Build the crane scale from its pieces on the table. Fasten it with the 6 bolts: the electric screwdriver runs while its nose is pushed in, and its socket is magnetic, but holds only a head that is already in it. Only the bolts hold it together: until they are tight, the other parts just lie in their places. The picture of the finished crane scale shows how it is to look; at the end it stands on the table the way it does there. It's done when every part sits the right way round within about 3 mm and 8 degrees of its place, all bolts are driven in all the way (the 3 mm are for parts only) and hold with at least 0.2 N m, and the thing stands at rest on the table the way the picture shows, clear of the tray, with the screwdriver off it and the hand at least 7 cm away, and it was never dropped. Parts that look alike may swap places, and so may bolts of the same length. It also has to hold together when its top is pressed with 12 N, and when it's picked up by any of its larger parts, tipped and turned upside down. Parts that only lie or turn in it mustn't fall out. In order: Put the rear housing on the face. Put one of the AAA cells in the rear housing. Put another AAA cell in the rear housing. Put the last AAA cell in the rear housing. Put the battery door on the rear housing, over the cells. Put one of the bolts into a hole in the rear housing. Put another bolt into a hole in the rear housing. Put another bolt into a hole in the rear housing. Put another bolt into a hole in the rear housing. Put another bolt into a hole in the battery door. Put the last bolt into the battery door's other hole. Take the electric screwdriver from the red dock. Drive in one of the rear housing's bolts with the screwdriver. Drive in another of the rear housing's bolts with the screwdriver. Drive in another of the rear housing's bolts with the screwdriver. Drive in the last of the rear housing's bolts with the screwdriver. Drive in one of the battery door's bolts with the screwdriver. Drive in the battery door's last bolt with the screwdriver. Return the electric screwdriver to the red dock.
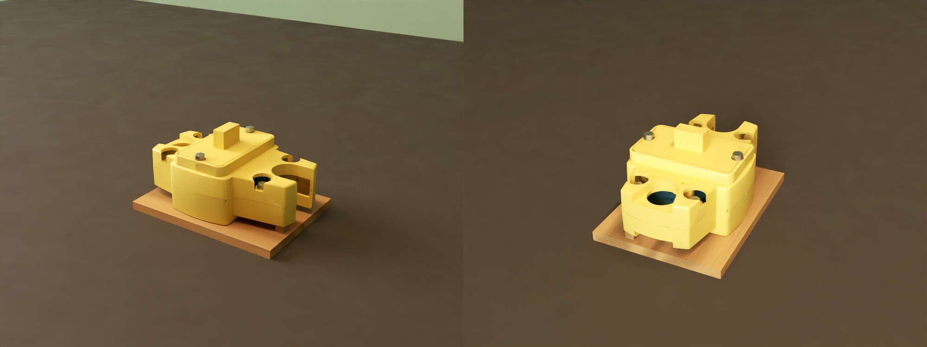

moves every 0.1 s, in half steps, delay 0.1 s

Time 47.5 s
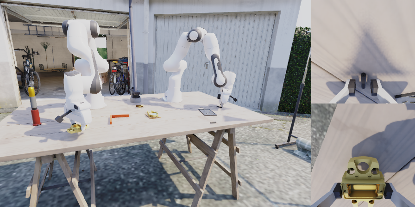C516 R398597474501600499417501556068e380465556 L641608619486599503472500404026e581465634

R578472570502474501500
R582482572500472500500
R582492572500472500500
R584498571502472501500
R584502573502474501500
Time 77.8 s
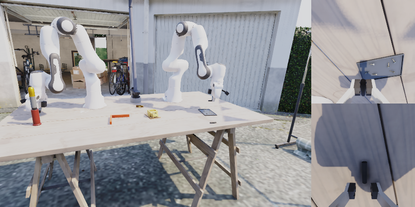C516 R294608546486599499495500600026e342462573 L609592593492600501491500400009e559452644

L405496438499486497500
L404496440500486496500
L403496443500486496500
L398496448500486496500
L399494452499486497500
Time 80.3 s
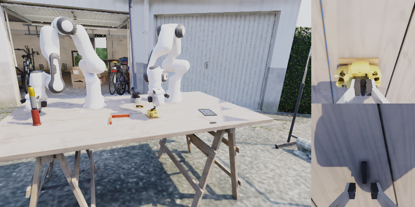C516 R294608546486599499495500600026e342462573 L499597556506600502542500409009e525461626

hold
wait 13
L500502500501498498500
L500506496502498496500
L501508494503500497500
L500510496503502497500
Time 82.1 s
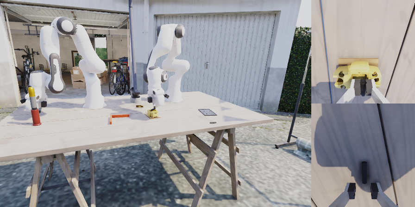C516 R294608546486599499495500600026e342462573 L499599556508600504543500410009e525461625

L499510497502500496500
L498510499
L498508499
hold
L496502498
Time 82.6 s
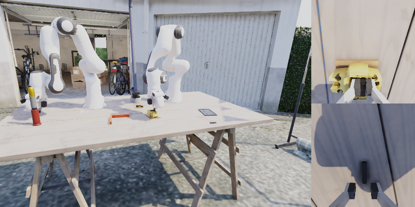C516 R294608546486599499495500600026e342462573 L499601555510599505543500410009e524463623

L496500498
L496500498
hold
hold
hold
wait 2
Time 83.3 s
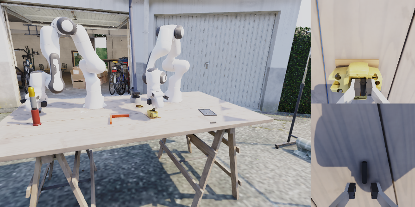C516 R294608546486599499495500600026e342462573 L498601555510599505543500410009e523463623

hold
hold
hold
hold
hold
hold
hold
hold
hold
hold
L500500500500500500515
L500500500500500500506
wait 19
L500498500
L497494501498500504500
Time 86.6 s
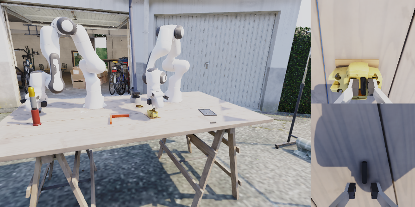C516 R294608546486599499495500600026e342462573 L498601555510599505543500410015e523463623

L496492505496500509500
L494494508494500513500
L494500508493500515500
hold
hold
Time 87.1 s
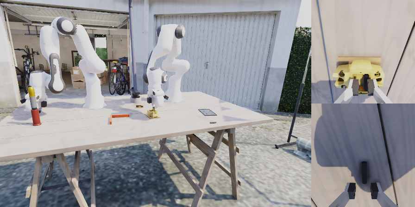C516 R294608546486599499495500600026e342462573 L497600557501600501543500410015e526462624

hold
L500500500500500500485
hold
hold
hold
hold
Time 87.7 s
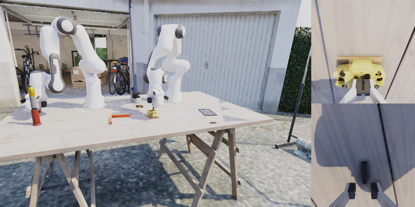C516 R294608546486599499495500600026e342462573 L497600556500600500543500410000e526462624

L497504501
L494508499
L495508498
L495504496
L497504497
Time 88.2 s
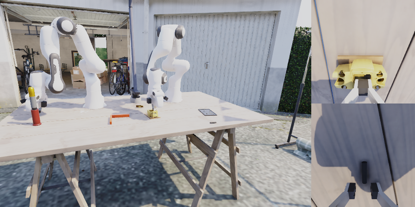C516 R294608546486599499495500600026e342462573 L496601556500600500543500410000e525462623

L496504498
L497504497
L497504497
hold
hold
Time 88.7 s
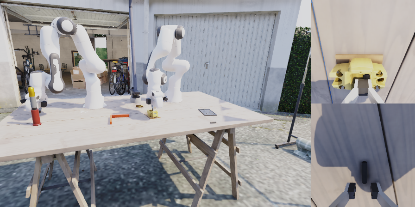C516 R294608546486599499495500600026e342462573 L495602555500600500543500410000e525463622

hold
hold
hold
hold
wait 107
R500502500 L500496500
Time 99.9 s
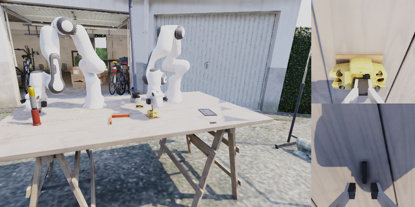C516 R294608546486599499495500600026e342462573 L495602555500600500543500410000e525463622

R499510502500498500500 L502480501
R498518504 L510464498500494500500
R498518504 L537456490500476500500
R499512502 L568462485501456498500
R500508500 L589474478501438498500
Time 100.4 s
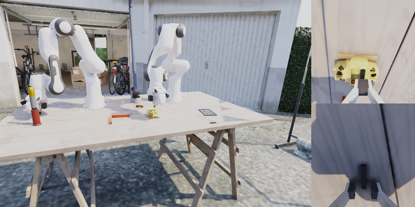C516 R294611547486599499494500600026e339464571 L502594554501600500557500418000e529459628

R500504500 L593488478503426497526
L596498477505422498500
R500500500500500500474 L594502476505422498500
L595506475503420497500
L594508476503422497500e508510482
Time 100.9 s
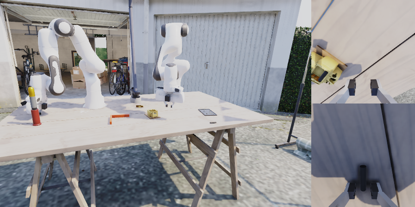C516 R294612547486599499494500600026e339465570 L527593547501600505597500475026e534459626

L597508475503422499500
L597506475504422500500
L595506475504422500500
L592506476504422502500
L594506476502422501500
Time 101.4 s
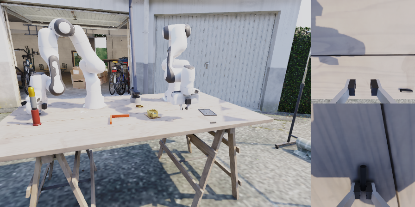C516 R294612547486599499494500600009e339465570 L552594541496600507589500546026e537463620

L597506475502422501500
L595506475502422501500
L596506477503422503500
L594508476501422503500
L594512476501422503500e517532466
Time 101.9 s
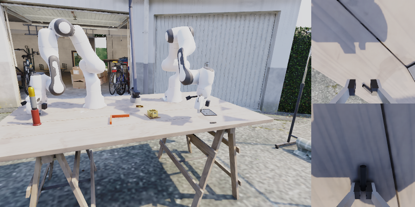C516 R294612547486599499494500600009e339465570 L578596534489599504535500594026e543469612

L589516477500424504500
L587522478498428504500
L574534483499444502500
L550542487499464502500
L526542492500484500500
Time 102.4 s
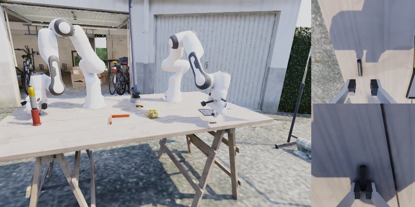C516 R294612547486599499494500600009e339465570 L598603530486599497478499598026e549479603

L507532494498496499500
L496518498
hold
hold
L498500499
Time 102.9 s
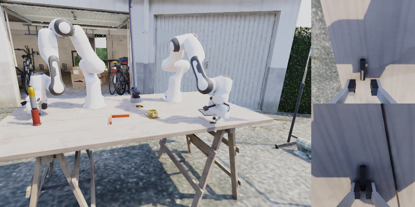C516 R294612547486599499494500600009e339465570 L598608529486599496476500597026e550482601

hold
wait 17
R500494500
R500476500
R500452500
R503424499500498500500
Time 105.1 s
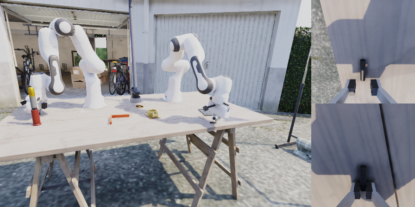C516 R293609547486599499494500600009e342461574 L598608529486599496477500597026e549482601

R503404499
R505390498501498498500
R507386499502498496500 L500500500
R508384497502496496500
R511386494502494496500e569484621
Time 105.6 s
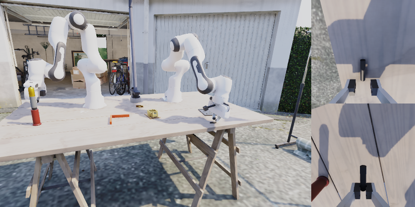C516 R295583546487599499492500600009e360448602 L598608529486599496477500597026e550482601

R517386490502494496500
R525388487502496496500
R534390482502496496500
R546398477502496496500
R561410471500496496500
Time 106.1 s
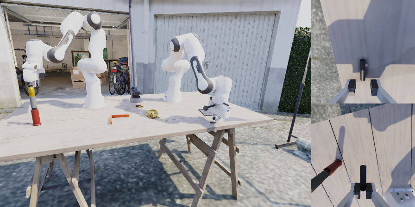C516 R301554543489599499487500599009e375450627 L598608529486599496477500597026e550482601

R577430465500494496500
R592460456502494496500e519510526
R602488449502494496500
R606508449502494496500
R606512449500494496500
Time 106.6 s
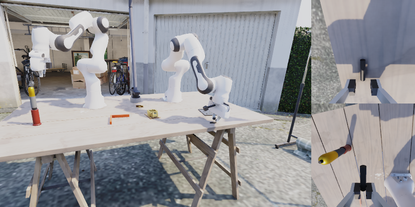C516 R323542533491600499483500599009e380452634 L598608529486599496477500597026e549482601

R607516452500494496500
R609516457500494496500
R612518460500494496500
R612520465500496496500
R613524472501496494500e499492473
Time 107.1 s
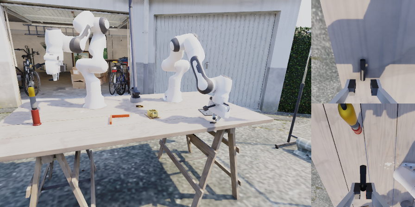C516 R352546521493600499479500598009e377451631 L598608529486599496477500597026e549482601

R615526479501494494500
R617526484500494496500
R618526491502494496500
R619528499502494496500
R617530502500494496500
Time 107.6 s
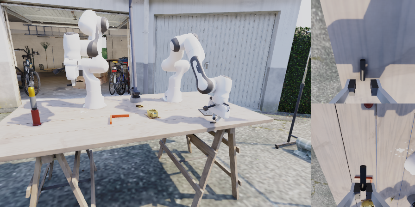C516 R381552517496600499475500597009e377449624 L598608529486599496477500597026e549482601

R613530507500494496500
R611530511501494494500
R612528513500494496500
R614528518502494496500
R615530527502494496500
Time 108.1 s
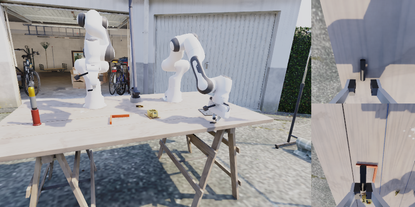C516 R411560519499600499470500595009e379448615 L598608529486599496477500597026e549482601

R612532535502494495500
R610532538501494494500
R607532539500494496500
R605532545502494496500
R602534550502494496500
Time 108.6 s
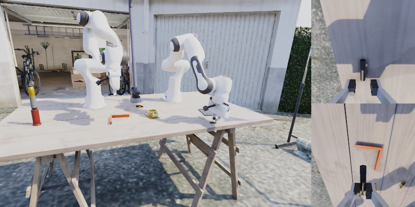C516 R439568528501600500466500594009e383448605 L598608529486599496477500597026e549482601

R602534552502496496500
R601534554501494494500
R602536557
R601538558502494496500
R599538558502494496500
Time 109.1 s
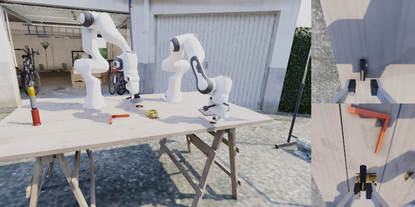C516 R465576542503600501462501593009e392451592 L598608529486599496477500597026e549482601

R600536556502494495500
R598540555502494495500e547534434
R594544553
R583548548502496496500
R568552539
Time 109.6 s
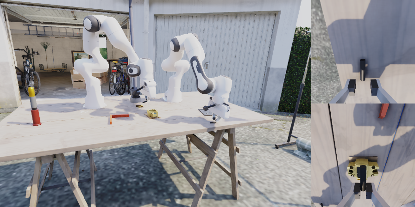C516 R489586556506600502458500591009e405460577 L598608529486599496477500597026e549482601

R544552524
R523544512
R508532506
R503522503
hold
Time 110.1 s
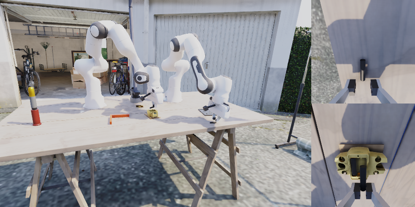C516 R497597560506600503457500590009e413467572 L598608529486599496477500597026e550482601

R500504500
hold
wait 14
R498500499
R497502497501500498500
R497506497502500496500
